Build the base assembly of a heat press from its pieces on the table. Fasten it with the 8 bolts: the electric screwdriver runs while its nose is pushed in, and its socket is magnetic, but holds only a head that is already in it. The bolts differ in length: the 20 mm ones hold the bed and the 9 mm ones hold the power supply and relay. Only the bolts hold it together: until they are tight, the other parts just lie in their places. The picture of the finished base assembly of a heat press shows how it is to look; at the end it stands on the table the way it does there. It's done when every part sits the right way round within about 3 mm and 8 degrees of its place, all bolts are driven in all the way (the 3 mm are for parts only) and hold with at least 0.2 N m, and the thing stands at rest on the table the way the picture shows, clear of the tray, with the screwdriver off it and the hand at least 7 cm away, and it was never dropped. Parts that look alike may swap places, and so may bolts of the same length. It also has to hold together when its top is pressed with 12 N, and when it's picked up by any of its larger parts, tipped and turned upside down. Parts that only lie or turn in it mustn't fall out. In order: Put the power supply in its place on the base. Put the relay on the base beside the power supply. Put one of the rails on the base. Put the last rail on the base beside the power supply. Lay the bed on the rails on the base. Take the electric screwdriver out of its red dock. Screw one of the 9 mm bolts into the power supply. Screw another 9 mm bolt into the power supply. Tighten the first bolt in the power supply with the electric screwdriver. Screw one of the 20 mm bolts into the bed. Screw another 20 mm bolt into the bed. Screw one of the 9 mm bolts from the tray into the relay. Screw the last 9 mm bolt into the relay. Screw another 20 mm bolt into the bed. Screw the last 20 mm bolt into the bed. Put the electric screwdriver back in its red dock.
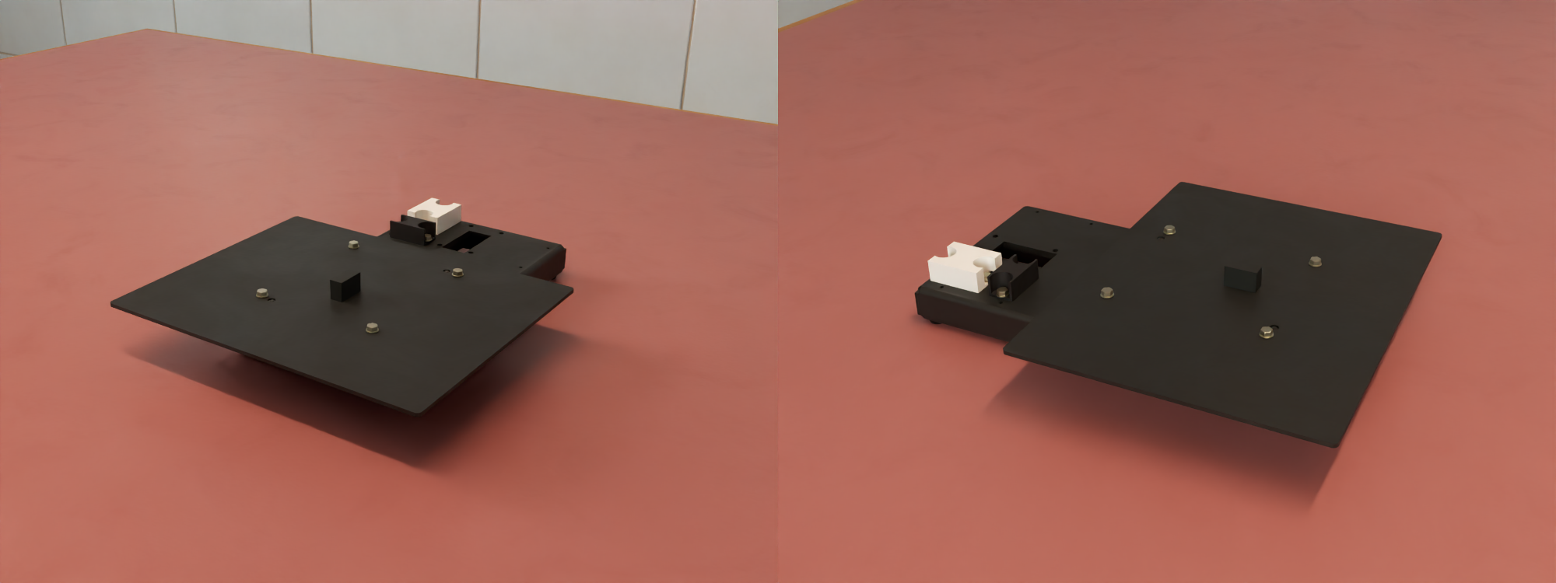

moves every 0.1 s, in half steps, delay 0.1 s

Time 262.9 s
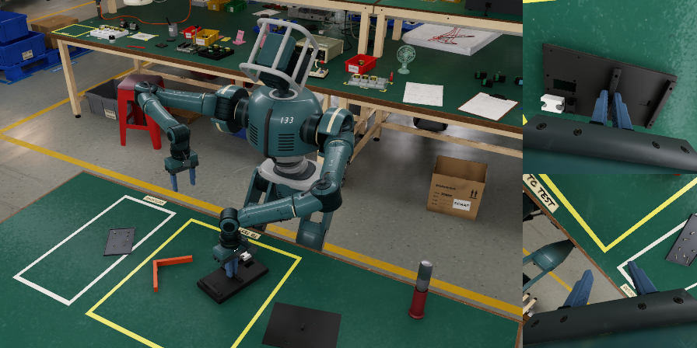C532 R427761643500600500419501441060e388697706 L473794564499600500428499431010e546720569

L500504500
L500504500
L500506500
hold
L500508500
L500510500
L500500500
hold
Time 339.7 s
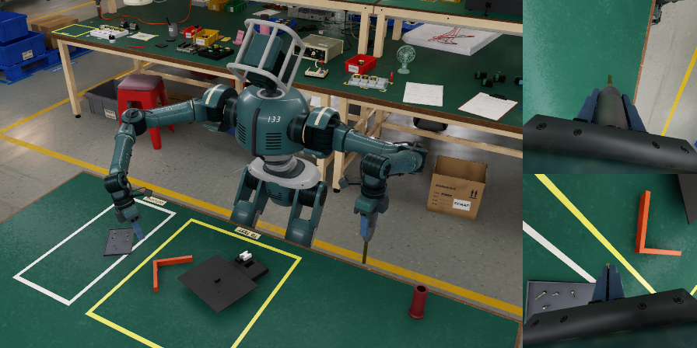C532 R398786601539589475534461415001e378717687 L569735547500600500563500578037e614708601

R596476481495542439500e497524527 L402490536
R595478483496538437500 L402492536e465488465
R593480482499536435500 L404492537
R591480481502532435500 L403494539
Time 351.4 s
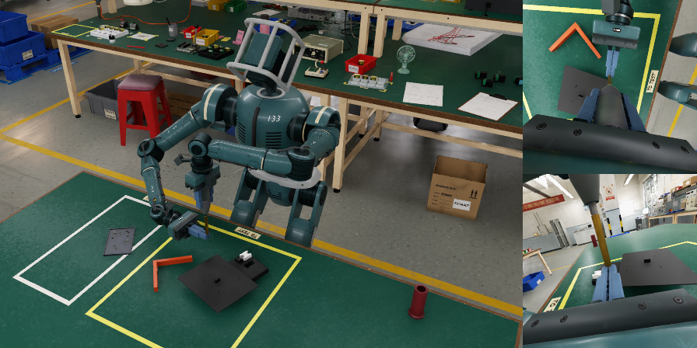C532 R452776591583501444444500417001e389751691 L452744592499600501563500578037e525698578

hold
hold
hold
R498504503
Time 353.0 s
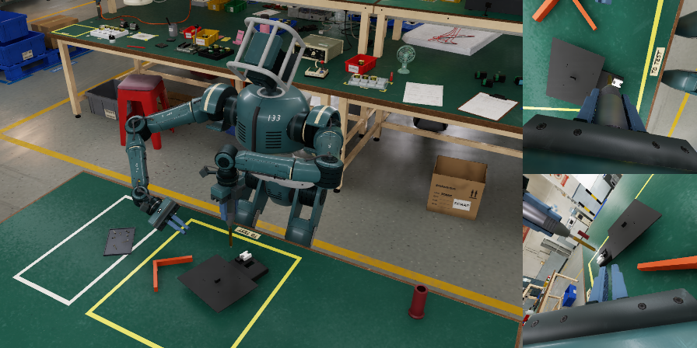C532 R431777600577534446440567456008e378724696 L474753584499600501563500578037e549704572

R452508519570530488500 L512530496
R449508519567532489500 L506522499
R449510519566536491500 L503516499
R447510518565540492500 L500508500
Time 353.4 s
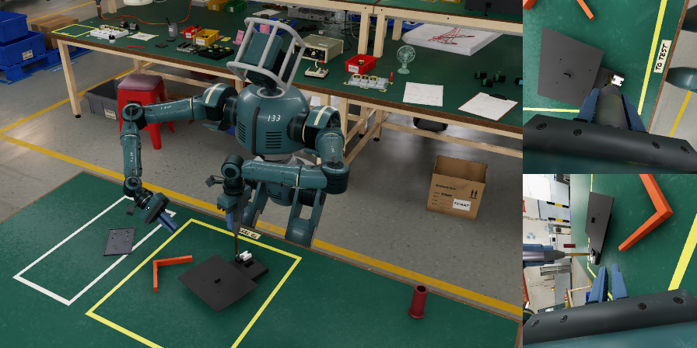C532 R420779604570553452443582507008e377712696 L477759583500600501563499578037e551706572

R449510519562542493500e502458494 L499506502
R447510518559544493500e502474501 Le500500500
R448510521558548495500e499484504 L500500500
R448510521557552497500e499486504
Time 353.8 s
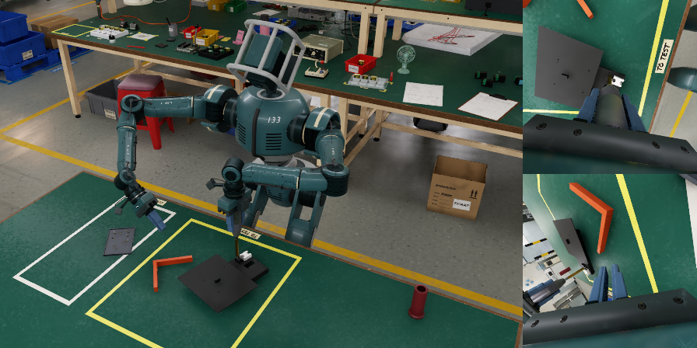C532 R409781608558570460457569558008e377705696 L477760583500600501563500578037e551706572

R448514521553554499500e502492501
R447516518552556501500e502498501 L500502500
R447512518549558501500e500502500
R446512520546560504500e499498497
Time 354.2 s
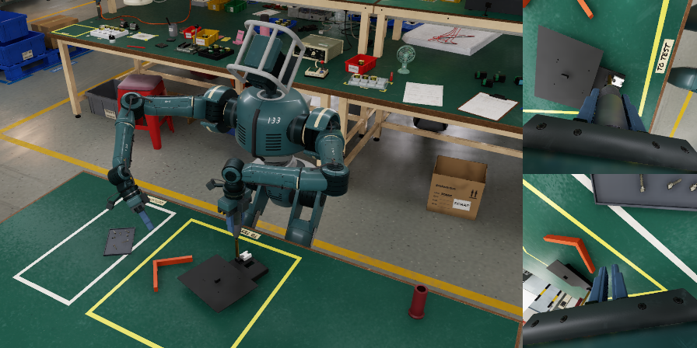C532 R398784612544584469487540591008e377705696 L477761583500600501563499578037e551707572

R445516522542562506500e501500496
R447514518541564507500e500500493
R446514520538566511500e501502491
R446516520534566513500
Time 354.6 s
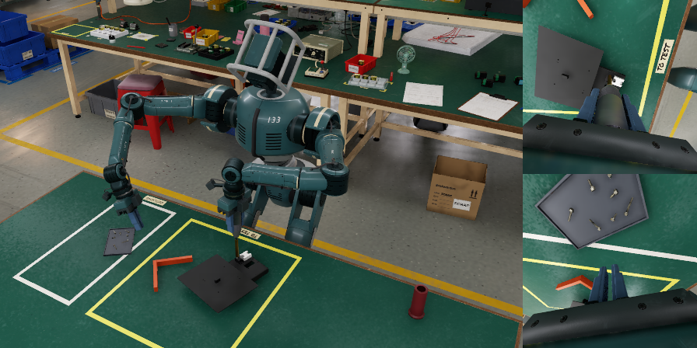C532 R386787616528594480530511595008e377704695 L476760583500600501563499578037e551706572

R447520523532568514500e502504489
R447516518528568516500
R448520521525566516500e500512488
R456520516518556516500
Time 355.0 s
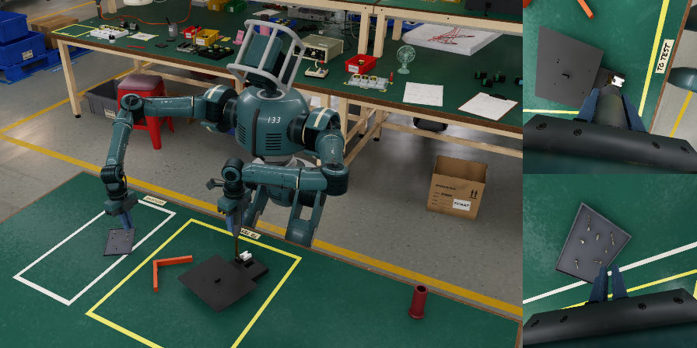C532 R375791620511599492571498571008e377705692 L476761583500600501563500578037e551707572

R464524515515546514500
R477524509511530509500
R487518506506518506500
R495512504
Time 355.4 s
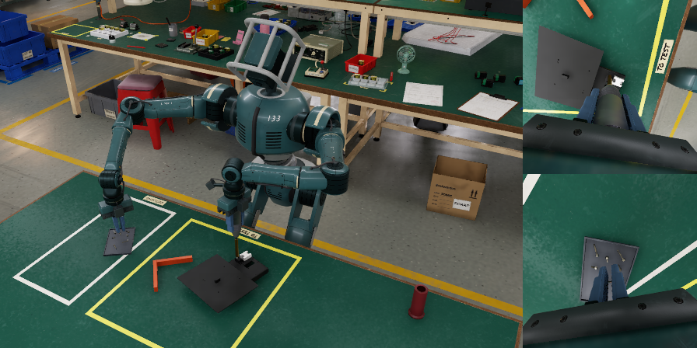C532 R368796623501600500588499547008e378707689 L476761583500600501563499578037e551706572

R499506502
R500504500500500500500
hold
hold
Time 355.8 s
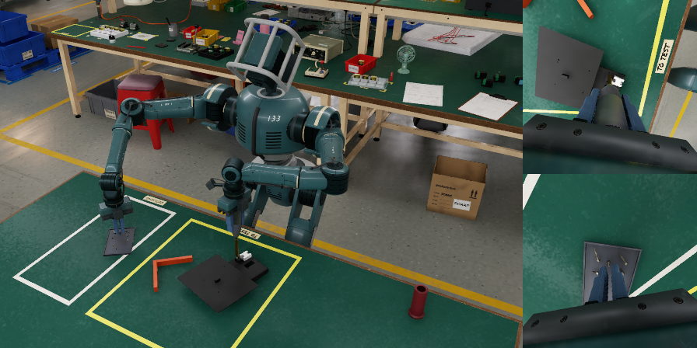C532 R368797623500600500589500545008e378707689 L476761583500600501563500578037e551706572

hold
hold
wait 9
R500500500500502500500
R500504500500508500500
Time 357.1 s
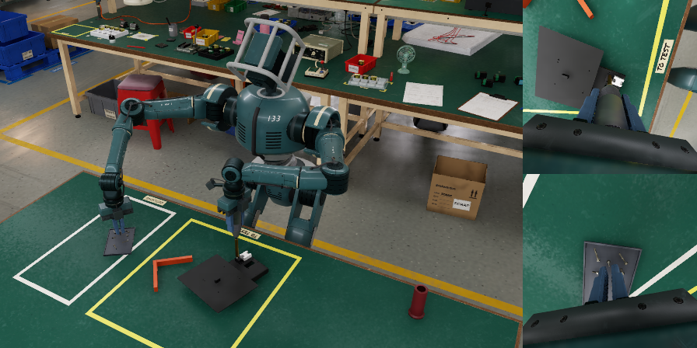C532 R368797623500600500589500545008e378707689 L476761583500600501563500578037e551706572

R499508497500514500500
R499510497500518500500
R501510498500516500500
R500508500500512500500
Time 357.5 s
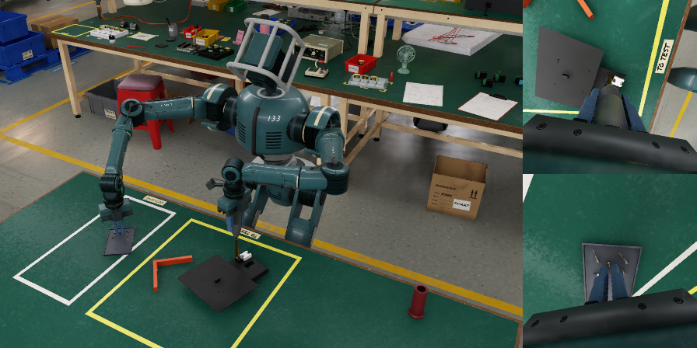C532 R368798622500600500593500536008e378708688 L476761583500600501563500578037e551706572

R500508500
R500506500
R500504500
hold
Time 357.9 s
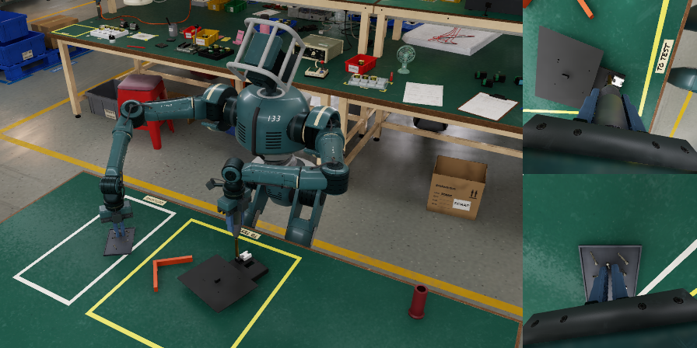C532 R368800622500600500595500532008e378709687 L476761583500600501563500578037e551706572

R500502500
R500504500
R500504500
R500504500
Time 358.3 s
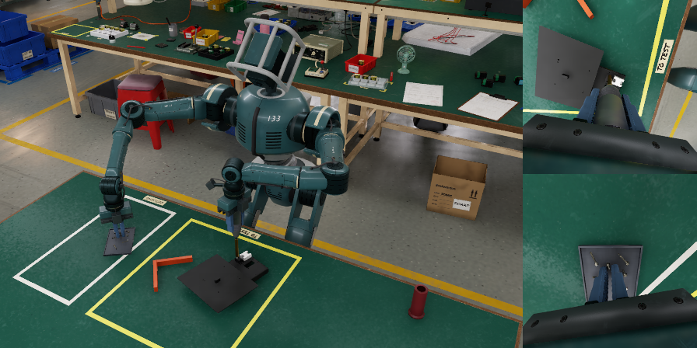C532 R368800622500600500595500532008e378709687 L476761583500600501563500578037e551706572

hold
R500500500
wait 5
R500500500500500500492
hold
hold
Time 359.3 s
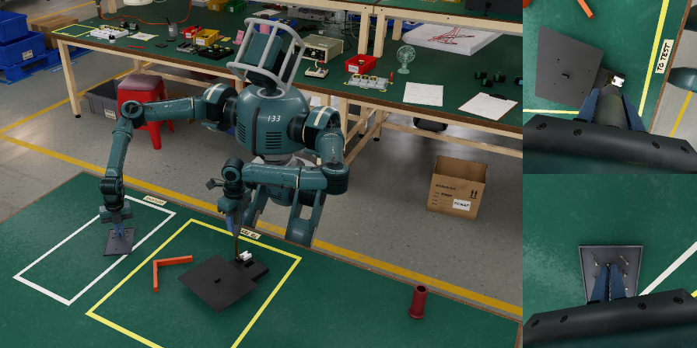C532 R368800622500600500595500532001e378709687 L476761583500600501563500578037e551706572

hold
hold
hold
hold
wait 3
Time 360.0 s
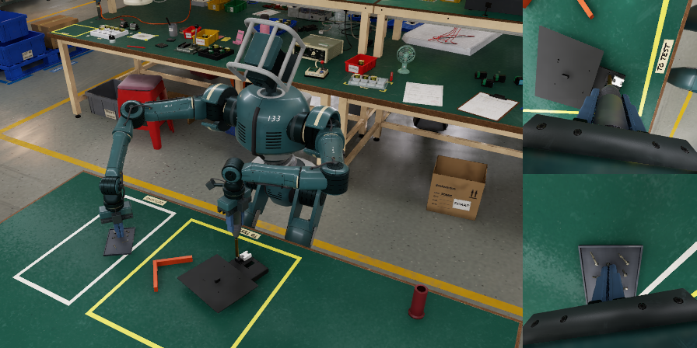C532 R368800622500600500595500532001e378709687 L476761583500600501563500578037e551706572

hold
hold
hold
hold
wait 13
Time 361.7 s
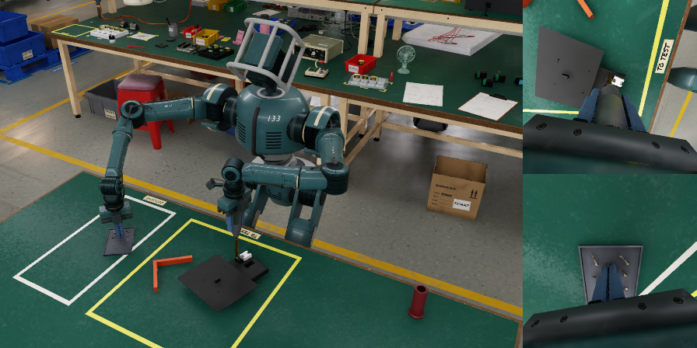C532 R368800622500600500595500532001e378709687 L476761583500600501563500578037e551706572

hold
hold
hold
hold
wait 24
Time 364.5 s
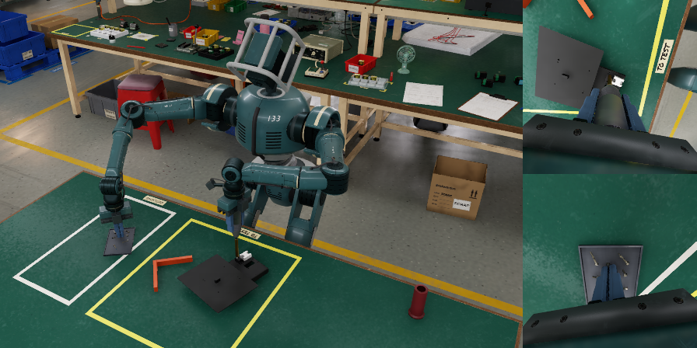C532 R368800622500600500595500532001e378709687 L476761583500600501563500578037e551706572

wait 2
L498500499
L498502499
L500504500
L502504501
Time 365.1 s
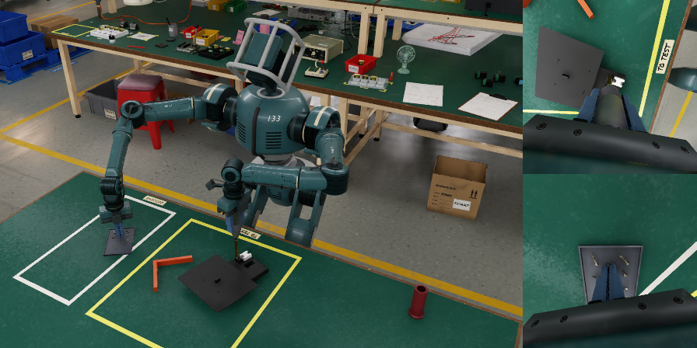C532 R368800622500600500595500532001e378709687 L476761583500600501563500578037e551707572

hold
L500502500
L500504500
L500504500
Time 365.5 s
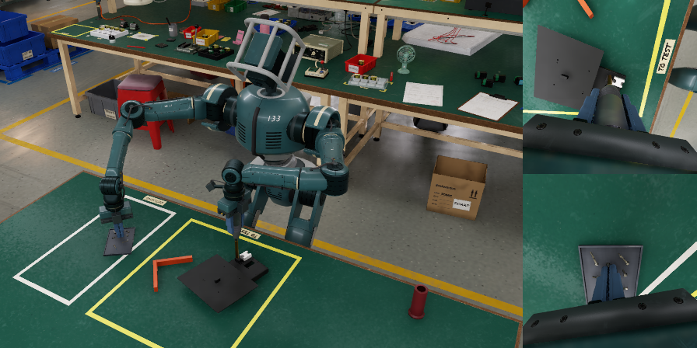C532 R368800622500600500595500532001e378709687 L476762583500600501563500578037e551707572

L500498500
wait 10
L500496500
L500494500
hold
L499496502
